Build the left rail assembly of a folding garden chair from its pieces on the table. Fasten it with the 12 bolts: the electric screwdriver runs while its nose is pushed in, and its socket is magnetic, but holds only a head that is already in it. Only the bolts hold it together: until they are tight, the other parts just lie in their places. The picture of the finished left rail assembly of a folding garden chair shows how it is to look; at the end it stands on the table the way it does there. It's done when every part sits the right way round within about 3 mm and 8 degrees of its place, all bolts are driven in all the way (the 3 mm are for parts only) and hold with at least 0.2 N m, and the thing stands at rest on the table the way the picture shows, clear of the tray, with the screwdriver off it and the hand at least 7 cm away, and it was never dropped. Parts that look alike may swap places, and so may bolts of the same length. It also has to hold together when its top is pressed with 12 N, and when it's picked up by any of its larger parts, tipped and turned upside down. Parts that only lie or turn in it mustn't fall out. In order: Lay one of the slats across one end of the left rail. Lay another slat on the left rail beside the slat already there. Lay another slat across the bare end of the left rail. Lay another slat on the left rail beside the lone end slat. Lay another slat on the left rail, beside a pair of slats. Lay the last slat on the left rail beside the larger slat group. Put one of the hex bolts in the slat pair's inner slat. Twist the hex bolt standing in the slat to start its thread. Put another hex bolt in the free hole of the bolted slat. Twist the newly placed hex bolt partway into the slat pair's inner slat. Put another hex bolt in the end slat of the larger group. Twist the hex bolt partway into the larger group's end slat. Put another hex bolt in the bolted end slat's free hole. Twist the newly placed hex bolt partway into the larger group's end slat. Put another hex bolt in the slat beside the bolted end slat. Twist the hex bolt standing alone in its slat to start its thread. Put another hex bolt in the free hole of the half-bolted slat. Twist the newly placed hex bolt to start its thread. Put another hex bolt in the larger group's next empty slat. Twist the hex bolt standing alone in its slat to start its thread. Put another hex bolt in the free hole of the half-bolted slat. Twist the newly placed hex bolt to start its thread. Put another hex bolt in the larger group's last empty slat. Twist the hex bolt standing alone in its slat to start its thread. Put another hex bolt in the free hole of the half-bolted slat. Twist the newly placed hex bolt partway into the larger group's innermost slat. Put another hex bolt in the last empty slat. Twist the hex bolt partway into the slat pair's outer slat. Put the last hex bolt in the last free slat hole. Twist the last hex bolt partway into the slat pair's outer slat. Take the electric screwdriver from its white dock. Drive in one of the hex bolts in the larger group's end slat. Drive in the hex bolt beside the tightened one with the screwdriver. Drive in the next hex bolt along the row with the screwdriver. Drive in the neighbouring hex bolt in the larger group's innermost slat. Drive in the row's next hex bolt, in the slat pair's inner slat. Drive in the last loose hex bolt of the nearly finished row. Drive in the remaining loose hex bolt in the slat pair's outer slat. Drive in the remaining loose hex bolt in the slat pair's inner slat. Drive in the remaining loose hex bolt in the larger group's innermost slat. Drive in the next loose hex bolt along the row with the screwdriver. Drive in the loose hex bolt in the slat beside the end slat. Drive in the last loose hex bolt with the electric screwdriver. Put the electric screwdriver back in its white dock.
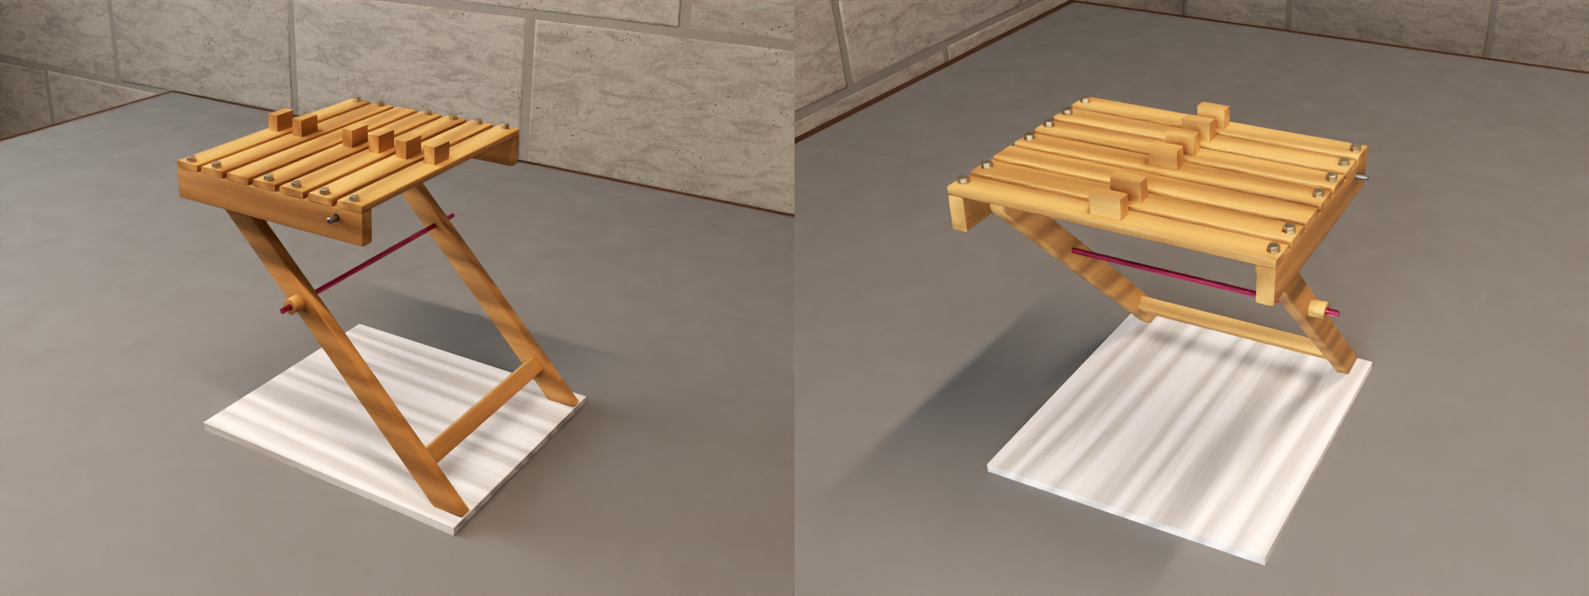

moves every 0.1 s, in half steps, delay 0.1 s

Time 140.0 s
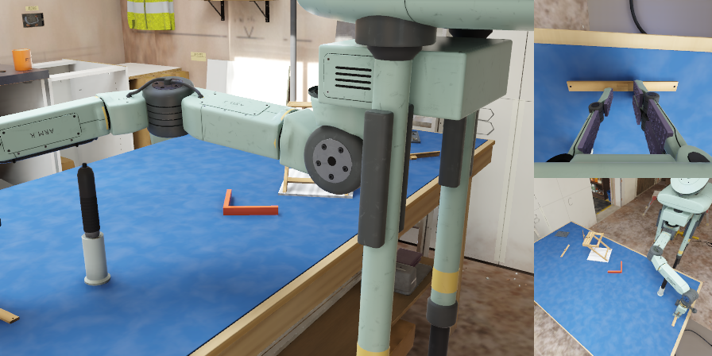C518 R376624480500600500416500555033e456554521

R500506502
R500504502
R502504500
R502502500500500500479
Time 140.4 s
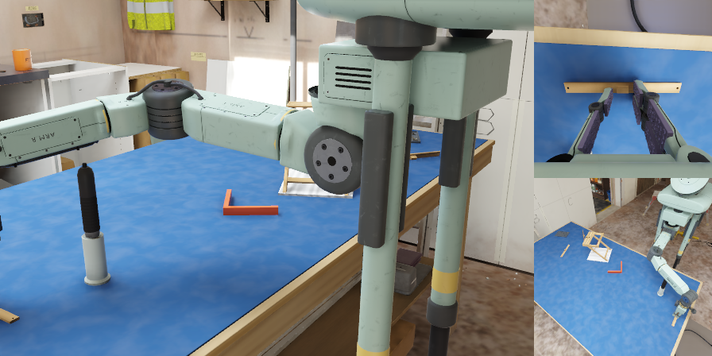C518 R376626480500600500416500555033e456555522

R500500500
hold
hold
hold
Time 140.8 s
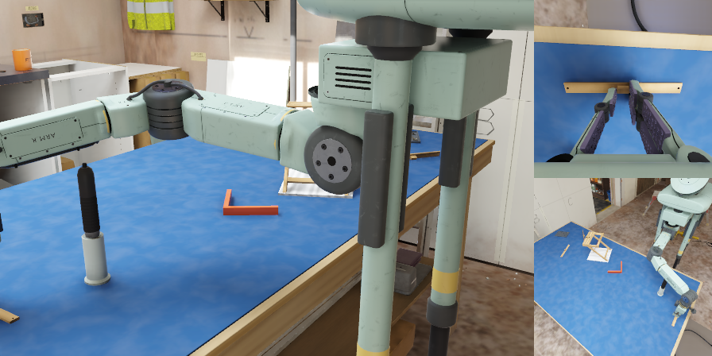C518 R376626480500600500416500555018e456555522

hold
R500500500500500500493
R500500500500500500504
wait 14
R500498500
R500490500
R502476500
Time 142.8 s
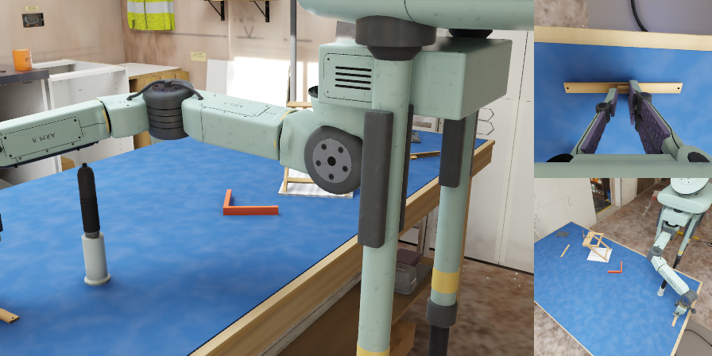C518 R376626480500600500416500555017e456555522

R502456500
R502436502
R500418504
R500408506
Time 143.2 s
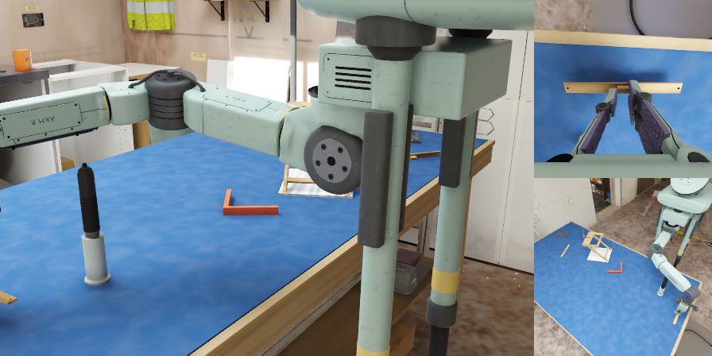C518 R377615481500600500416500555017e457551522

R500398504
R500396500
R498396496
R498396496
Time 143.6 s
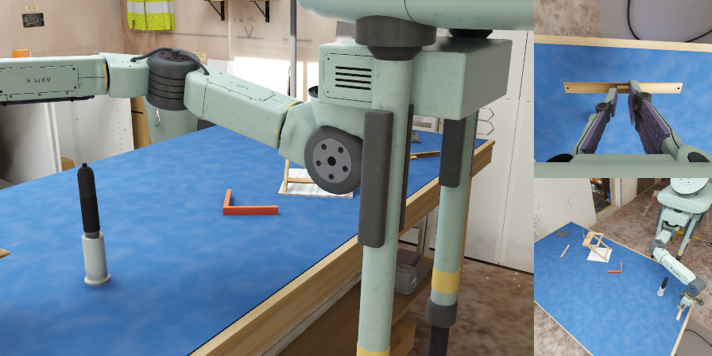C518 R376591481500600500416500555017e458539519

R498398496
R500406500
R500414498
R502428496
